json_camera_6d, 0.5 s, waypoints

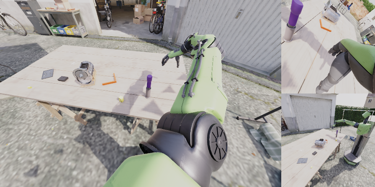R 238 -226 750, 1 57 82, -97 -20 14, 96, tips 15 -12 123, 21 105 124, 4 106 125, -13 107 122. Base. Head -48 50. Camera 630, 0 -64 -77
{"arm": {"position": [0.238, -0.226, 0.750], "rotation": [-0.242, 0.796, -0.554, -0.970, -0.195, 0.143], "gripper": 0.096, "thumb": [0.015, -0.012, 0.123], "index": [0.021, 0.105, 0.124], "middle": [0.004, 0.106, 0.125], "ring": [-0.013, 0.107, 0.122]}, "base": [0.000, 0.000, 0.000], "head": [-0.838, 0.871]}

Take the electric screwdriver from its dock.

{"arm": {"position": [0.229, -0.158, 0.750], "rotation": [0.257, 0.900, -0.353, -0.939, 0.147, -0.310], "gripper": 0.096, "thumb": [0.015, -0.012, 0.123], "index": [0.021, 0.105, 0.124], "middle": [0.004, 0.106, 0.125], "ring": [-0.013, 0.107, 0.122]}, "base": [0.000, 0.000, 0.000], "head": [-0.836, 0.872]}
